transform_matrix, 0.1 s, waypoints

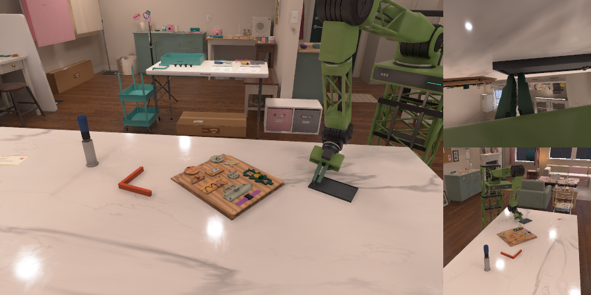R 816 65 12, 81 25 -54, -37 92 -14, 6. Base. Camera 1602 539 593, -54 -71 -45, -79 61 0
matrix: -0.461 -0.371 0.806 0.816 -0.310 0.919 0.245 0.065 -0.831 -0.137 -0.539 0.012; gripper: 0.006
base: 0.000 0.000 0.000

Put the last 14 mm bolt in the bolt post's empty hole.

matrix: -0.462 -0.371 0.806 0.820 -0.310 0.919 0.245 0.060 -0.831 -0.137 -0.539 0.041; gripper: 0.000
